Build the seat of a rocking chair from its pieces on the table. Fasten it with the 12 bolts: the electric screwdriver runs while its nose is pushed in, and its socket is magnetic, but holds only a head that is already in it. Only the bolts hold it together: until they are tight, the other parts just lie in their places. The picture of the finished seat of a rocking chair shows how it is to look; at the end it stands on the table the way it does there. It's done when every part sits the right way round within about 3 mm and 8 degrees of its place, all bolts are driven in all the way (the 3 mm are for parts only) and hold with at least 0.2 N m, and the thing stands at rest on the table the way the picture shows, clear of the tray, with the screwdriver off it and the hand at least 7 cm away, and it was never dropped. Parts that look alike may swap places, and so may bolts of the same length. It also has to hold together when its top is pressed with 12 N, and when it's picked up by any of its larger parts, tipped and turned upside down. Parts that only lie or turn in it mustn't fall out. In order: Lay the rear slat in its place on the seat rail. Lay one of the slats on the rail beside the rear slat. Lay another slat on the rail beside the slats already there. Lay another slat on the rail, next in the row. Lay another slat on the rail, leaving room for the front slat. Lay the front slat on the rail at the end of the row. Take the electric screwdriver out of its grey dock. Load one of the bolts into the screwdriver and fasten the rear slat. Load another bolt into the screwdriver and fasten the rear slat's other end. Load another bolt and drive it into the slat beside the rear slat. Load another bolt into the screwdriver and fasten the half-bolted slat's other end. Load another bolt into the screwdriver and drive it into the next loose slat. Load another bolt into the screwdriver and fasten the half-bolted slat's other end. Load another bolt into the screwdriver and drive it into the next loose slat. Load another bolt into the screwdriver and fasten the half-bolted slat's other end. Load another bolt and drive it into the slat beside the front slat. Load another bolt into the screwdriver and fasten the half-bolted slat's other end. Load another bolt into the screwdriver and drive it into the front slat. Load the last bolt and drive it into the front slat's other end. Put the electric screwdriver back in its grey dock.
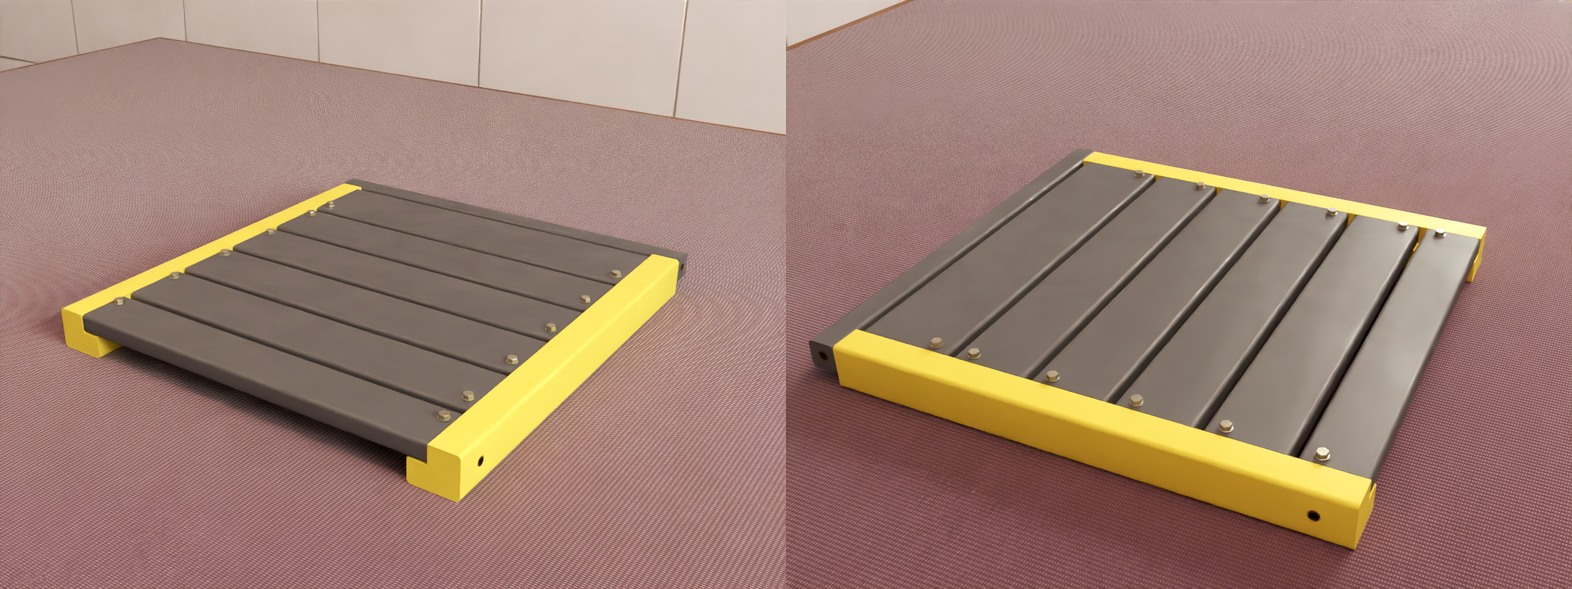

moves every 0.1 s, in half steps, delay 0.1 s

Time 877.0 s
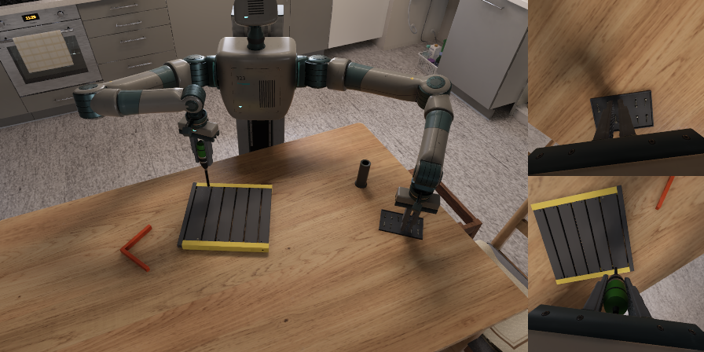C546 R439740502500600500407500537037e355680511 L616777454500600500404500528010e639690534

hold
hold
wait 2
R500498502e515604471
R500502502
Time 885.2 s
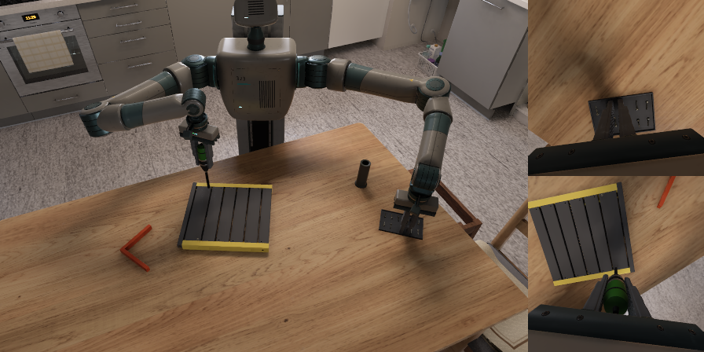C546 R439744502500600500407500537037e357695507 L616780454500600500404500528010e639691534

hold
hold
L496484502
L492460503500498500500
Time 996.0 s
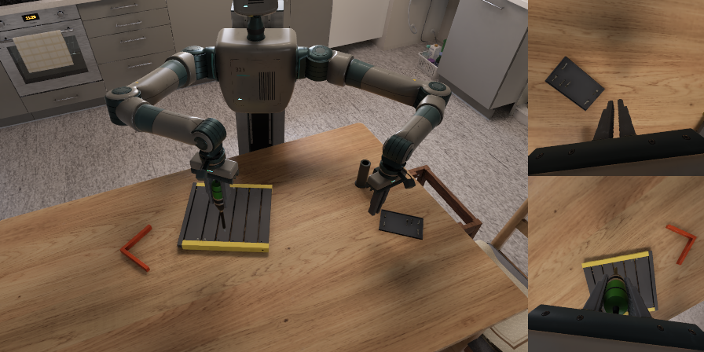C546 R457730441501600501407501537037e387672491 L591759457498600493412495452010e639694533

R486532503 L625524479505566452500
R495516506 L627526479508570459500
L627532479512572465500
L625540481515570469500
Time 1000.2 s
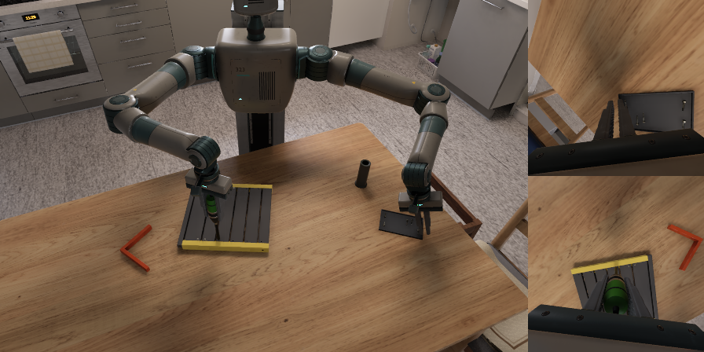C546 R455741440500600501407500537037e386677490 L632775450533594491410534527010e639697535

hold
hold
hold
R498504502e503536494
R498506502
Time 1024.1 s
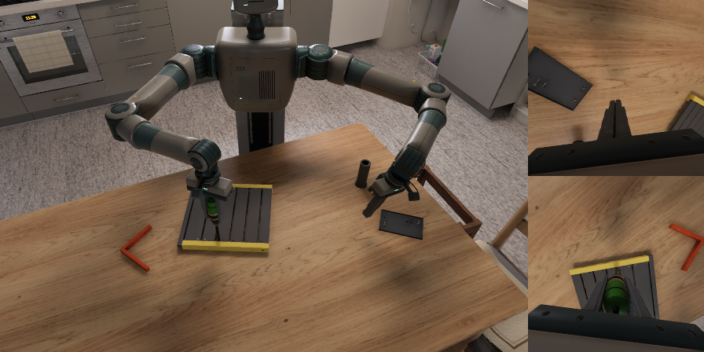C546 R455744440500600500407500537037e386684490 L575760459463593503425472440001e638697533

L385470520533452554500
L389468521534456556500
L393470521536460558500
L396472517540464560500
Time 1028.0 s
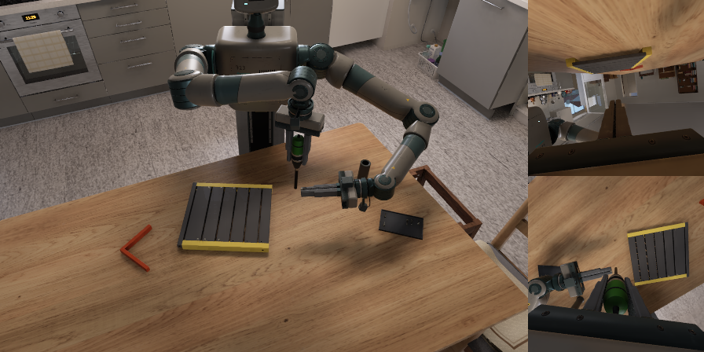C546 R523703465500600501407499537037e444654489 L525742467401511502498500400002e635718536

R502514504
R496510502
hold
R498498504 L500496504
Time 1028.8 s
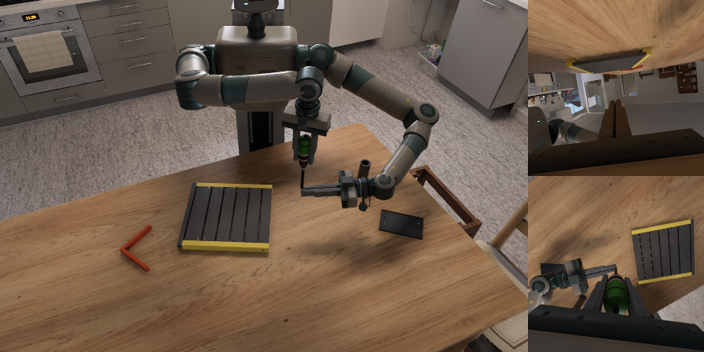C546 R525706466500600500407500536037e444655489 L524742467401512502498500400002e636718536

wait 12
L498498500
L496498500
L496496498
L496494500
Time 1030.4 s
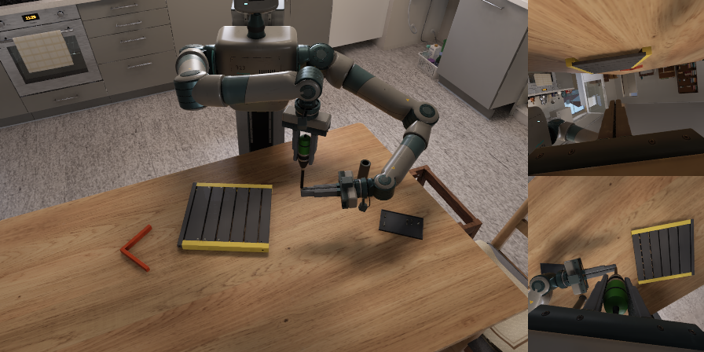C546 R525706466500600500407500537037e444655489 L524742467401512502498500400002e635718536

L496492502
L498490502
L498488502
L498486502
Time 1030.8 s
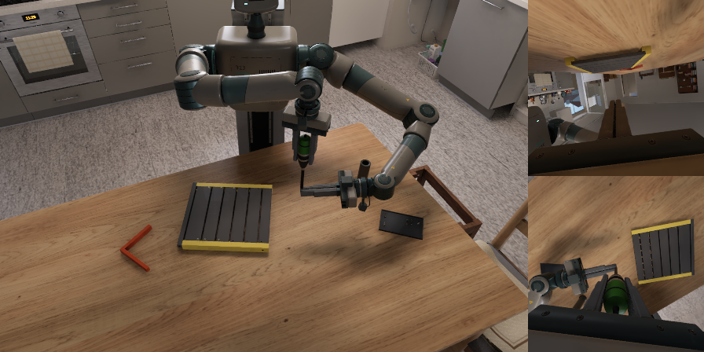C546 R525705466500600500407500537037e444655489 L524741466401512502498500400002e635717536

L498484504
L498482502
L498482502
L498484502
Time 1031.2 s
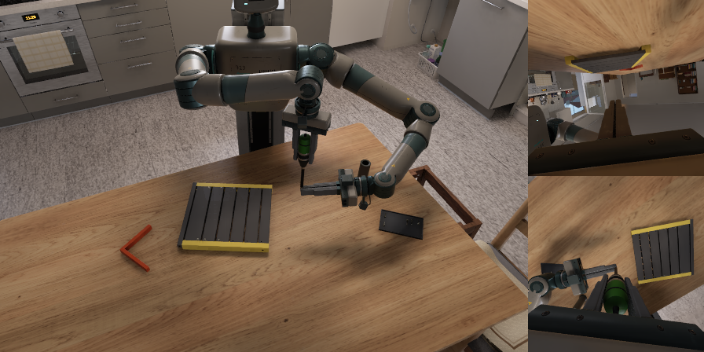C546 R525705466500600500407500537037e444655489 L524740466401513502498500400001e636716536

hold
L498488504
hold
L498494504
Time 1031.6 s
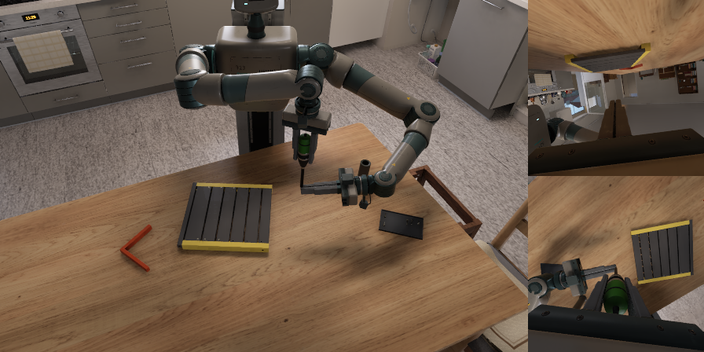C546 R525705466500600500407500537037e444655489 L524739466401512502498500400001e636716536

L498498502
L498504502
L498508502
L500506504
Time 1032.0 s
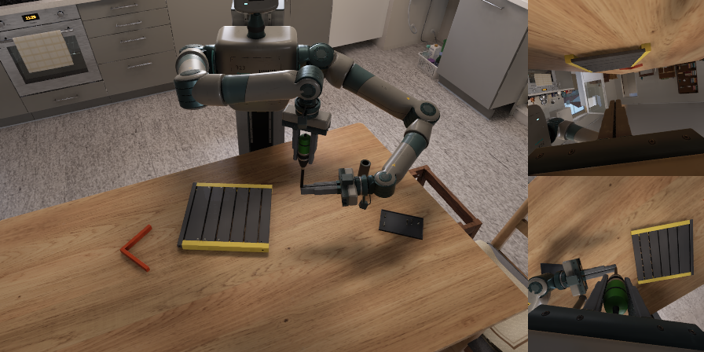C546 R525705466500600500407500537037e444655489 L524739466401512502498500400002e636717536

L500504504
hold
hold
hold
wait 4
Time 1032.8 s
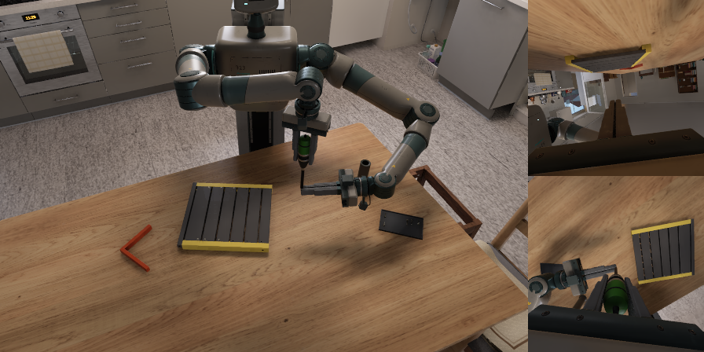C546 R525706466500600501407500536037e444655489 L524740467401511502498500400002e636717536

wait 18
L498500502500500500514
L498500502500500500508
hold
hold
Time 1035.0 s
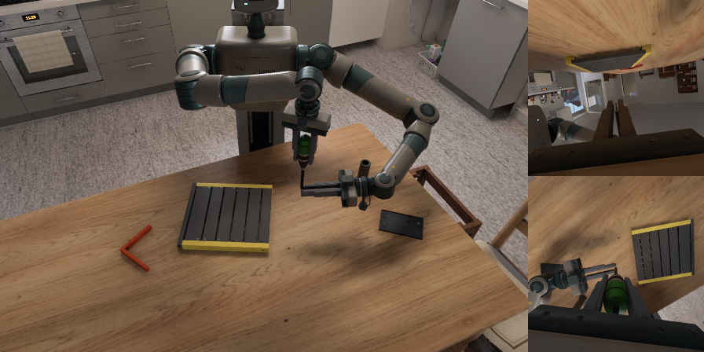C546 R525706466500600500407500537037e444655489 L524740467401511502498500400009e636717536

L510500501498502498500
L530502501494502497500
R489500509 L554510502483508490500
R472506521e472500497 L572520505466516480500
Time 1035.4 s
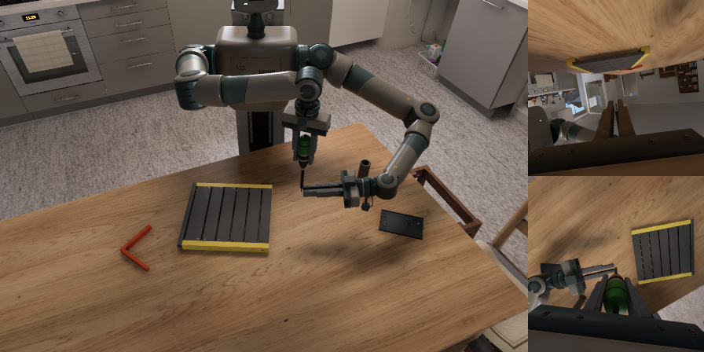C546 R524706466500600500407500536037e444655489 L529741466401513503496497400009e637716537

R448516537 L578526506453522473500e508474497
R422526550 L578532504445526468500
R405534561 L578532502441528466500
R399540568 L578532500441530464500
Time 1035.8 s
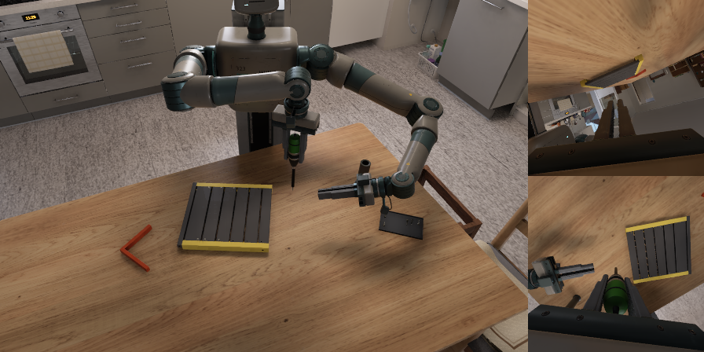C546 R513710473500600499407501537037e430656487 L543747467406532510479469407009e638712538

R398542572 L576532500441532464500
R396540572 L577534498443534464500
R394538572 L577536498445538466500
R396538572 L579534498447542466500
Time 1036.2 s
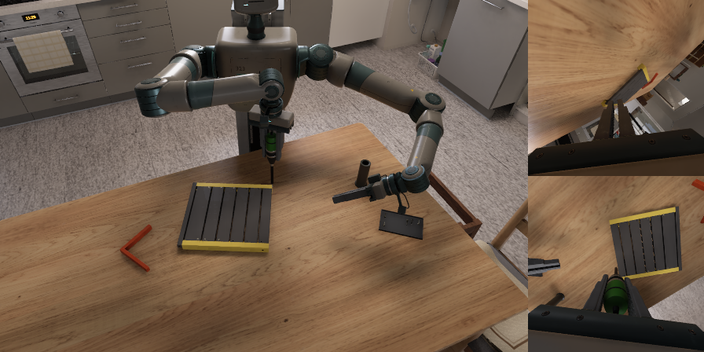C546 R496718485501600499407501536037e411661487 L556753466417555513454447429009e639708538

R398540572e404522512 L581534498449544467500
R402540572 L583532498453548467500
R415544564 L585532499455550467500
R437554548 L583532498457552467500
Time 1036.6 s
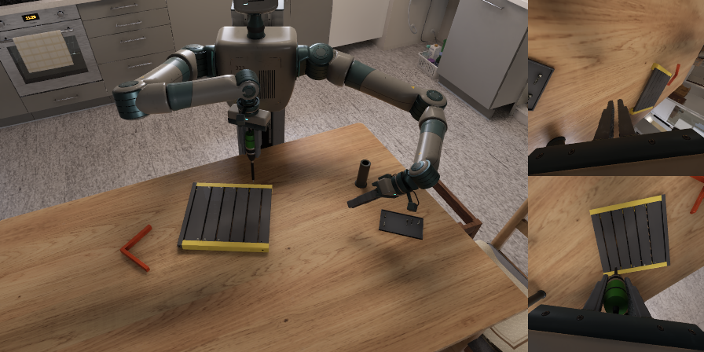C546 R479726497501600499407501537037e395665489 L571759466434573515428442463009e639705537

R463554530 L583530498459554468500
R484544516 L585532499463556468500
R495528508 L585538497463556468500
L583546496465554468500
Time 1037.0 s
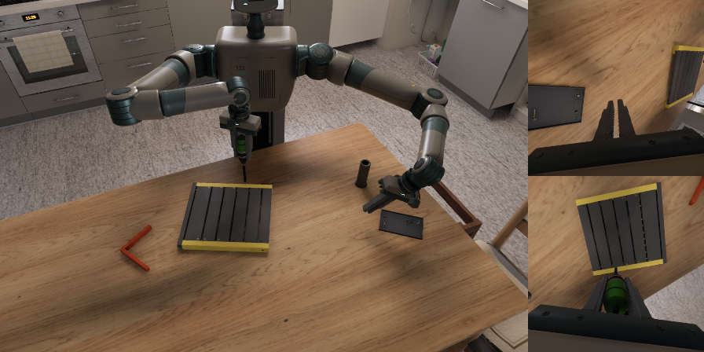C546 R475734500500600500407500537037e391670489 L586765465454587515412453503009e640703538

L566552499471544473500
L542554500482528482500
L520544500
L508526501496504498500
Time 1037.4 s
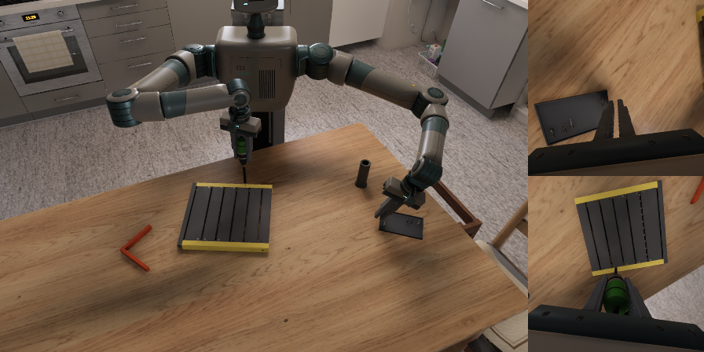C546 R475735501500600500407500537037e391671489 L595775465467594511410465526009e640705539

hold
hold
hold
hold
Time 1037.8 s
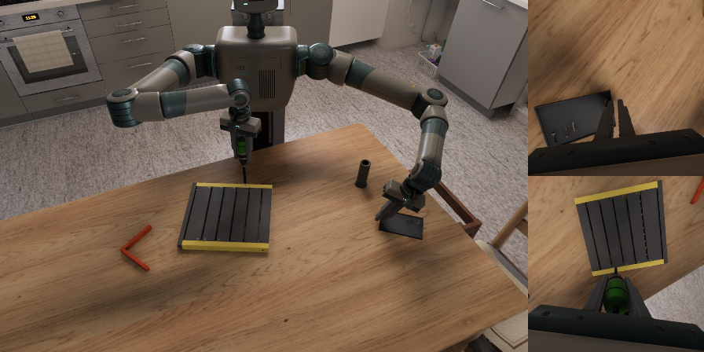C546 R475735500500600500407500537037e391671489 L595776464467594510410466527009e640705539

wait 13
R500500502
R502502498
R502506498
R502506500
R500506502
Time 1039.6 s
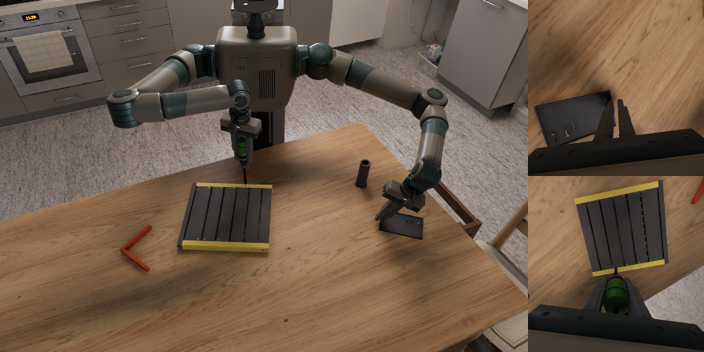C546 R475736500500600500407500537037e391672489 L595776464467594510410466527009e641705539

R498504504
R498504502
R498504502
R500506502
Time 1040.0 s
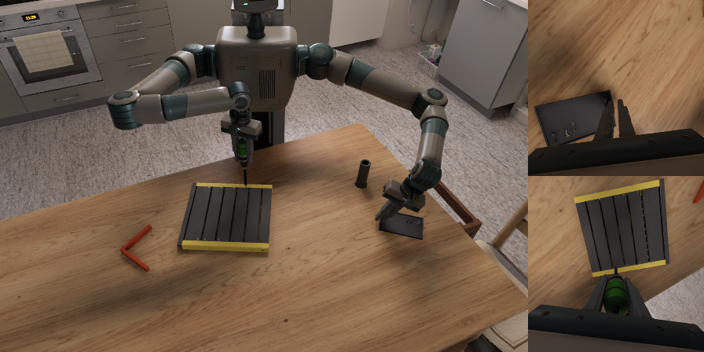C546 R475737500500600500407500537037e391673489 L595776464467594510410466527009e641705539

R500506502
R498506502
R498506502
R498508504
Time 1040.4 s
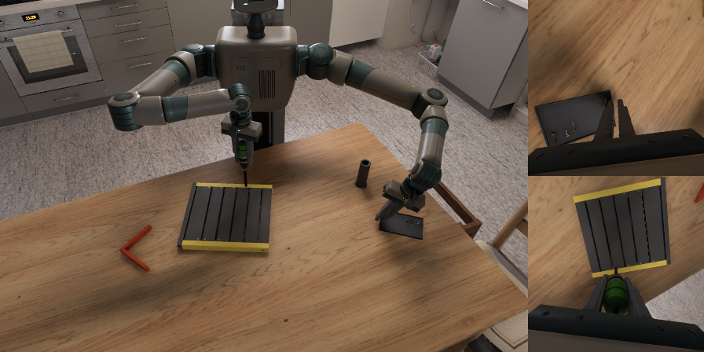C546 R475739500500600500407500537037e391674489 L595776464467594510410466527009e641705539

R498508504
R498508504
R498506502
R498504502
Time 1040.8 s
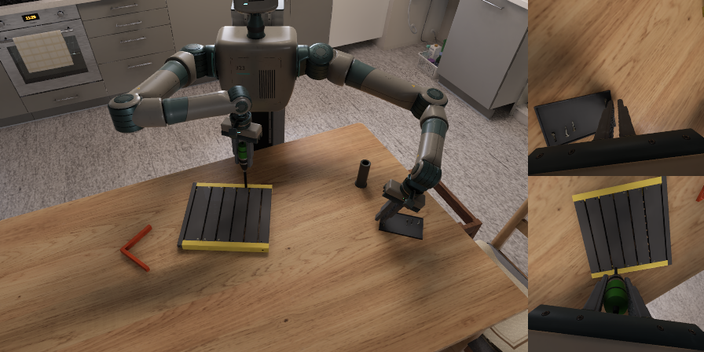C546 R475741500500600500407500536037e391675488 L595776464467594510410466527009e641705539

R498502502
hold
hold
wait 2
R498504502e509574491
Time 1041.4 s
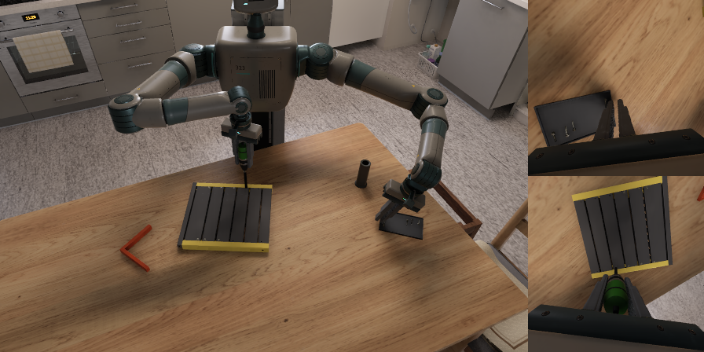C546 R476741500500600500407500537037e391676488 L595776464467594510410466527009e640705539

Le498498496
R498506502e507556495
R498506502
R498504502
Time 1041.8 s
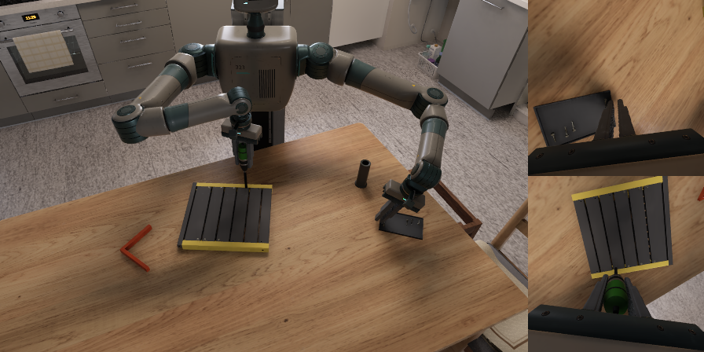C546 R476742500500600500407500537037e392685487 L595776464467594510410466527009e640704539

hold
hold
hold
R498506502
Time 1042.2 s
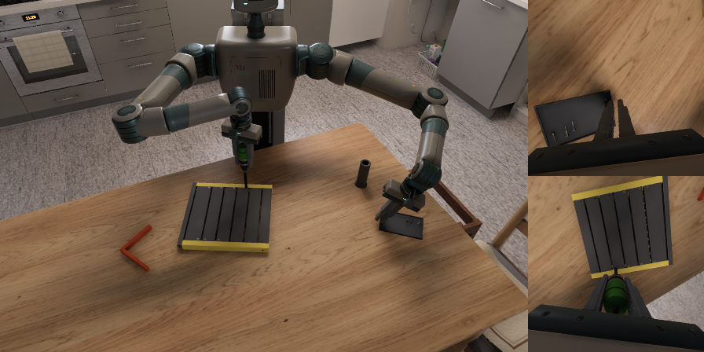C546 R476742500500600500407500537037e392685487 L595776464467594510410466527009e641704539

hold
hold
hold
R498506502
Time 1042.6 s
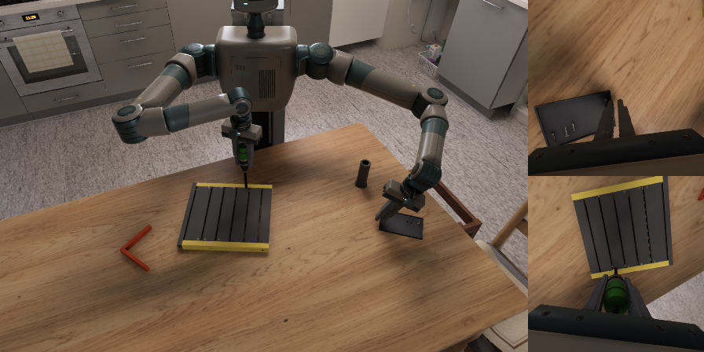C546 R476742500500600500407500537037e392685487 L595776464467594510410466527009e641704539

hold
hold
L498498502
L498504502
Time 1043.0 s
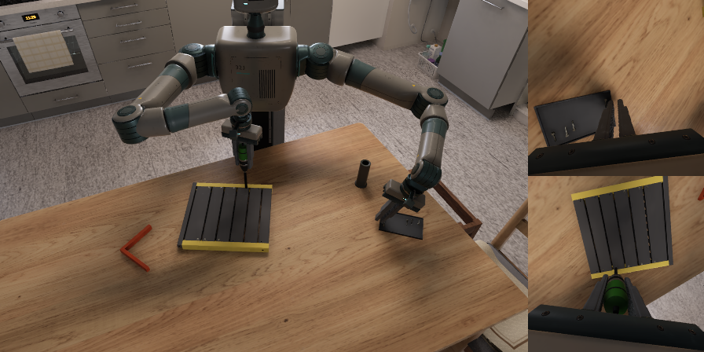C546 R476742500500600500407500537037e392685487 L595776464467594510410466527009e641704539

R498506502 L498508502
L498510500
L500508500
L502504498
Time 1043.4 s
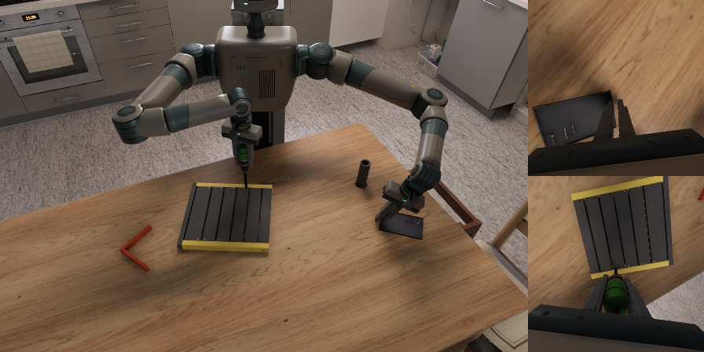C546 R476742500500600500407500537037e392685487 L595778464467594510410466527009e640705539

L504500498
R498506502 L504498498
L504498498
L504498498
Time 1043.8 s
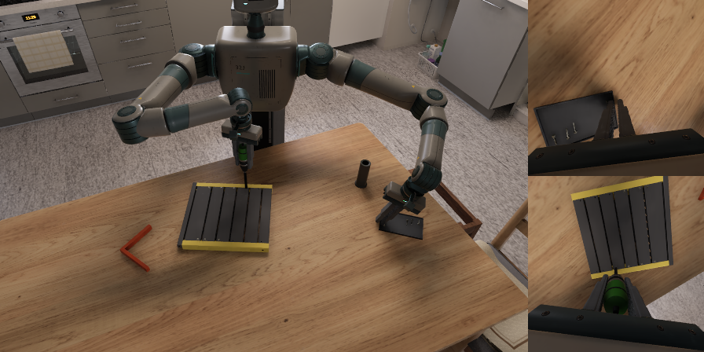C546 R476742500500600500407500537037e392685487 L596778464467594510410466527009e640705539

R498506502 L504498498
L504498500
L504494500498500498500
R498506502 L504486500499500494500
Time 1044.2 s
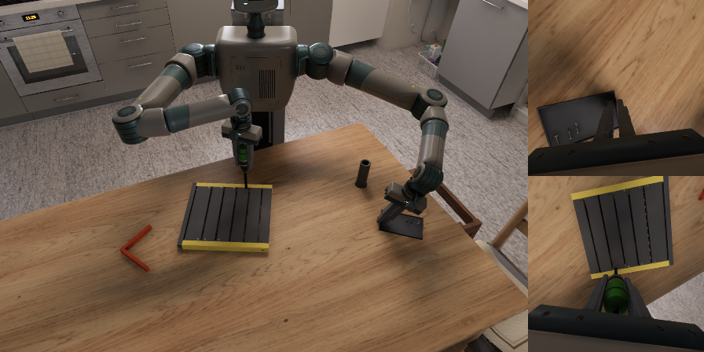C546 R476743500500600500407500537037e392685487 L597778464467594510410466527009e640705539

L504480500497500488500
R498508504 L508484501494500477500
L514492501491500469500
L518498502488500463500
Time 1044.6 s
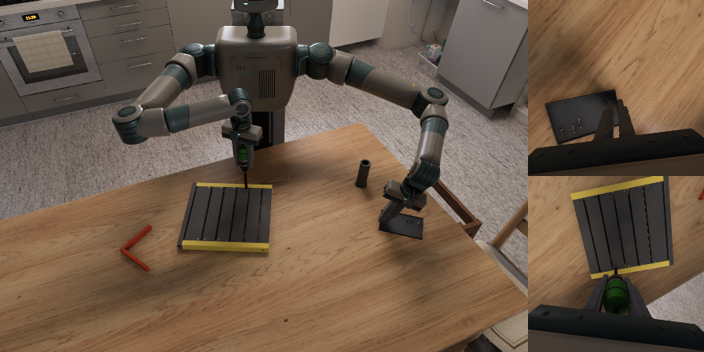C546 R476743500500600500407500537037e392686487 L599776463478597507407477528009e641703539

R498506502 L518500500488500463500
L514500499489500467500
L510500501492500477500
L506498501495500487500
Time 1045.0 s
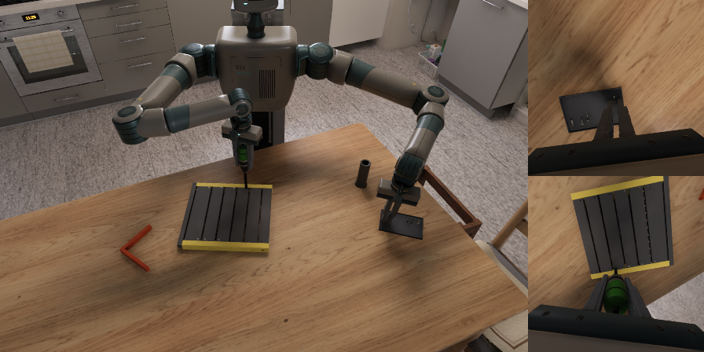C546 R476743500500600500407500537037e392686487 L602776463498600501404498529009e641702539

R498506502 L502498502499500494500
hold
hold
hold
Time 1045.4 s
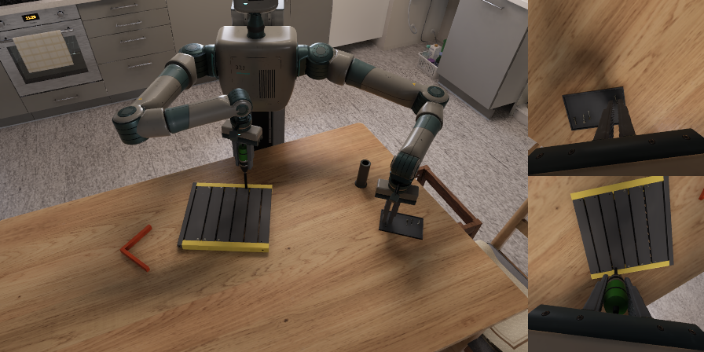C546 R476743500500600500407500537037e392686487 L602777463500600500404500529009e641702539

R498506502
hold
hold
R498508502
